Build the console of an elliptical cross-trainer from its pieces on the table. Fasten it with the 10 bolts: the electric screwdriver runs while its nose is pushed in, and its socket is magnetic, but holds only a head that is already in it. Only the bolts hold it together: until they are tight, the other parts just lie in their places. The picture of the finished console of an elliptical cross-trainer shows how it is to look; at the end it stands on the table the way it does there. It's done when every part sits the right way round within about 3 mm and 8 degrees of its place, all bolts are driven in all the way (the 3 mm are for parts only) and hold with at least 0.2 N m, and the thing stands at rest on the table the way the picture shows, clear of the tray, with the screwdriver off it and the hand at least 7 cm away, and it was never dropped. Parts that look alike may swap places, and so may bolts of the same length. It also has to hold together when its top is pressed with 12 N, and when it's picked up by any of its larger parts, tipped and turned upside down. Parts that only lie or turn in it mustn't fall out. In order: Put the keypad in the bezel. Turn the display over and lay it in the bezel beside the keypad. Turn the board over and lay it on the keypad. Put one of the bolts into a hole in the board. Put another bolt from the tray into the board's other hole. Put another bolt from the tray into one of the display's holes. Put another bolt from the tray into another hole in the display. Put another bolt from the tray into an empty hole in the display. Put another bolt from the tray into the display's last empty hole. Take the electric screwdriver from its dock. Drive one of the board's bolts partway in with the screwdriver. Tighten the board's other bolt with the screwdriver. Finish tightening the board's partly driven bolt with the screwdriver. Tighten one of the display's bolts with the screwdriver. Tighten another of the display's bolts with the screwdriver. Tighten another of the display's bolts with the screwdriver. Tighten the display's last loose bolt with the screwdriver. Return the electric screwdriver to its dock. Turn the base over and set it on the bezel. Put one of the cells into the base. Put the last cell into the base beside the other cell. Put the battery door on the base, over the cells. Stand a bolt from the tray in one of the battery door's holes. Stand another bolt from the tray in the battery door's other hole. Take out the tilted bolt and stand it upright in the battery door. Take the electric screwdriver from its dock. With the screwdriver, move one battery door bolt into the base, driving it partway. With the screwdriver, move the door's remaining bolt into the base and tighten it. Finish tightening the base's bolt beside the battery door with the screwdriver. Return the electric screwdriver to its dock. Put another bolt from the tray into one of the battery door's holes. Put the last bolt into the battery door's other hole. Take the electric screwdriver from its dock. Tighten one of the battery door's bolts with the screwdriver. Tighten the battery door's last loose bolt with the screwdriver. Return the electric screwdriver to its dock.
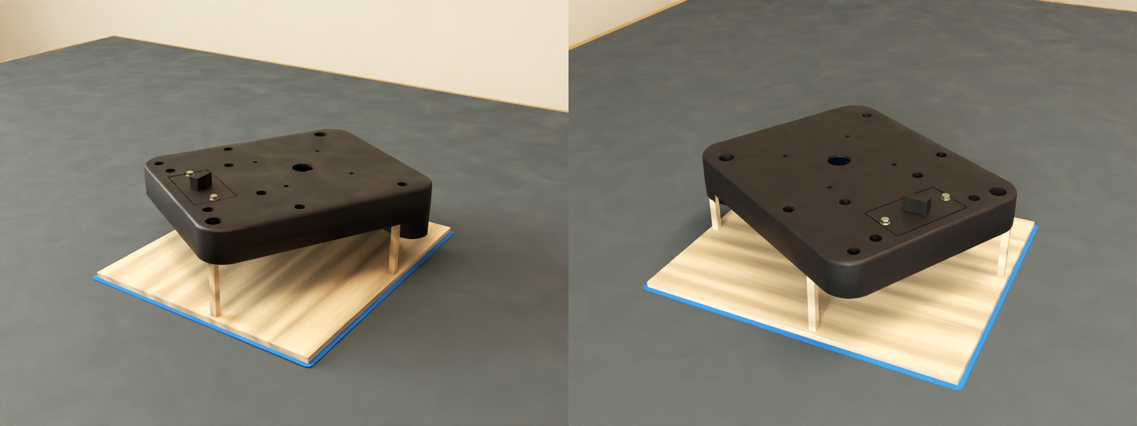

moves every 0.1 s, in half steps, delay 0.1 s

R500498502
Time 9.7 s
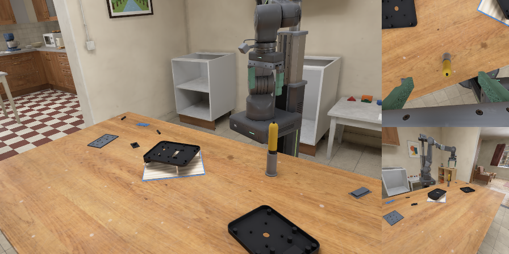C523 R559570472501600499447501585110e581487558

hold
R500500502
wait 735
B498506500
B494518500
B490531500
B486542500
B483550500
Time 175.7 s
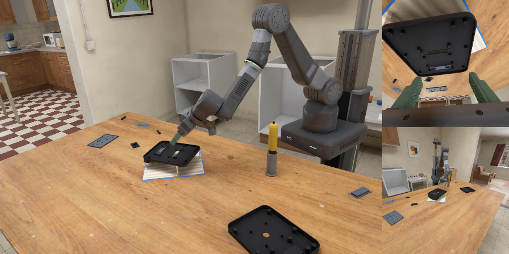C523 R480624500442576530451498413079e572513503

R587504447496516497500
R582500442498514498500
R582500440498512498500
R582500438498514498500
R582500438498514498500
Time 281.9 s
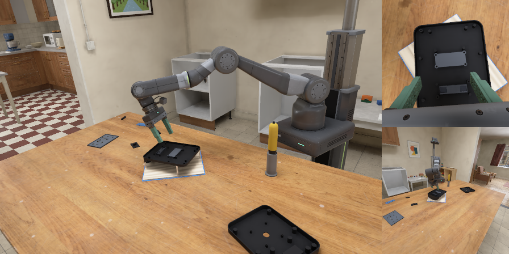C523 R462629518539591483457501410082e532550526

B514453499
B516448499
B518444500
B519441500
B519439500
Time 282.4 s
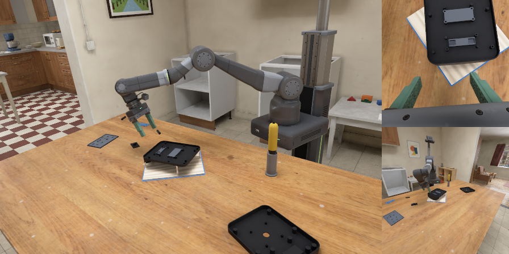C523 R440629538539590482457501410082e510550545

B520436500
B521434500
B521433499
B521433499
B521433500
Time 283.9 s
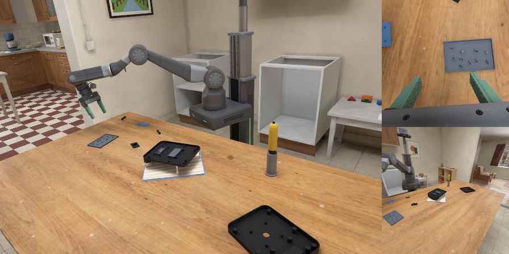C523 R359629608539590482457501410082e429550615

B510471500
B508476500
B505482500
B503488500
hold
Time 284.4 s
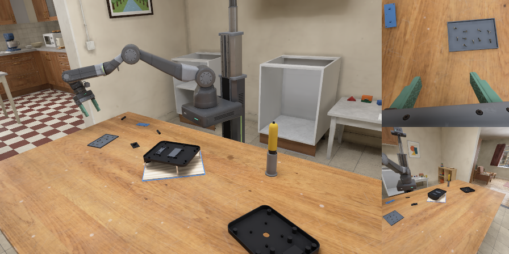C523 R348629618539590482457501410082e417550626

hold
hold
hold
hold
hold
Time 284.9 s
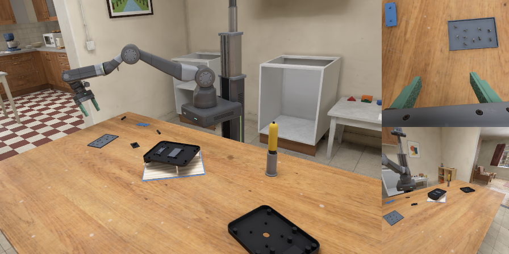C523 R348629618539590482457501410082e416550627

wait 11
R502492500
R502484500
R502478500502502498500
R504478501507506497485
R508484501513512494500
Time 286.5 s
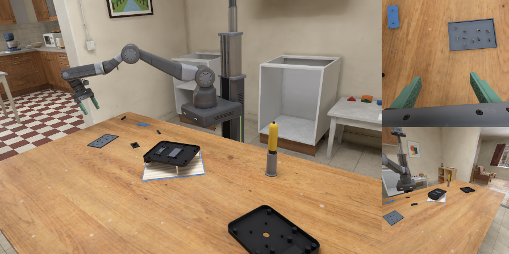C523 R348626618539590483456502410082e416550627

R514488502522518491500
R526496504526522490500
R539498508528524492500
R545498511528524492500
R543500509528522492500
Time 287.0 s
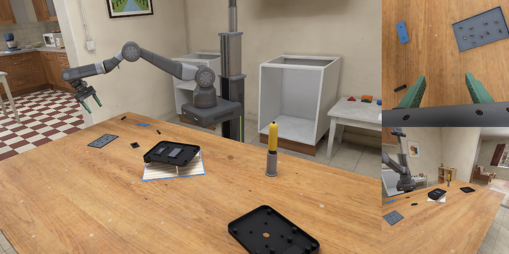C523 R354624620544589495440525424067e418546624

R538502506529520492500
R536500505531520495500
R538502506531522497500
R539502508531520499500
R543502509531518499500
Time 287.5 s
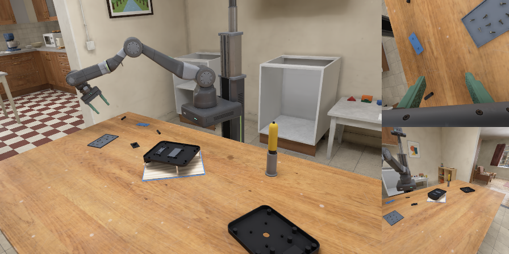C523 R364625622550586510429547448067e422541621

R545504509533518499500
R547504511532518501500
R549504512532518503500
R551506510532518503500
R553508510534516505500
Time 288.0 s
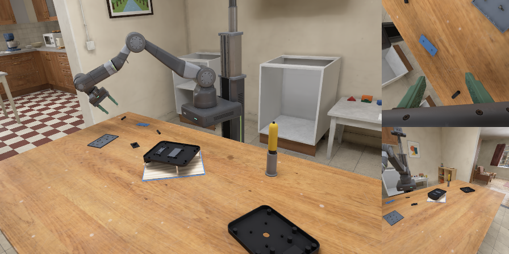C523 R377627625552581527421558478067e427534617

R553510512533514507500
R550508514533514507500
R550508516533514509500
R550508516533512511500
R549508514533510511500
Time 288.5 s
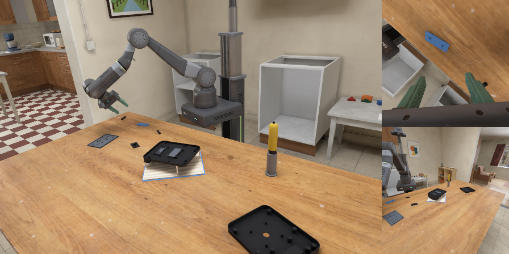C523 R391630629552573544416554509067e432529612

R547512513532510513500
R545516513532510515500
R543520511532508517500
R540522506532506517500
R536522505531506519500
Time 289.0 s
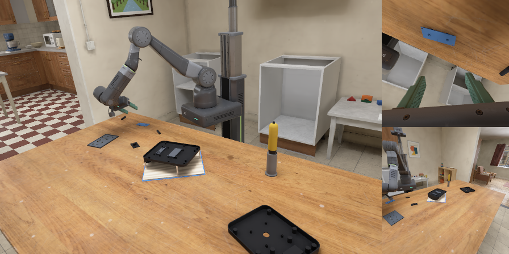C523 R403635633547564561412535531067e435527607

R532526505531504521500
R532530505529502523500
R530528505523502520500
R525526506518502517500
R519520505514500514500
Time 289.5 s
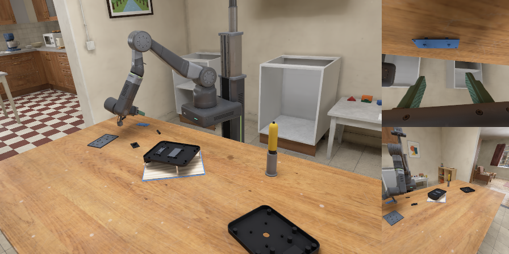C523 R411642634538553576409508540067e436532599

R514510502509500509500
R508504501
hold
R502500502500500500500
hold
hold
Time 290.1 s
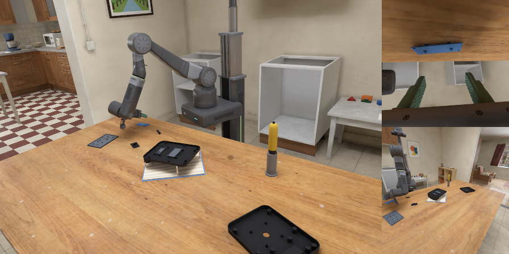C523 R414645635535551579409500540067e435534596

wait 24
R502500500
R507516497
R511534496
R509540495
R507536495498500502500
R505528497
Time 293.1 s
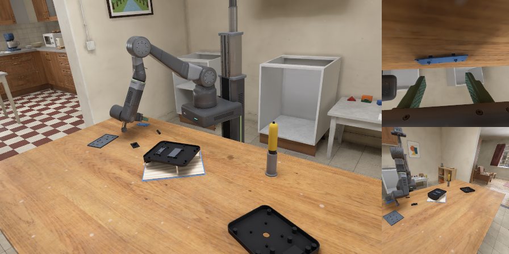C523 R415651634535551579409500540067e434539594

R504520501
R502510502
hold
R500500500500500500496
hold
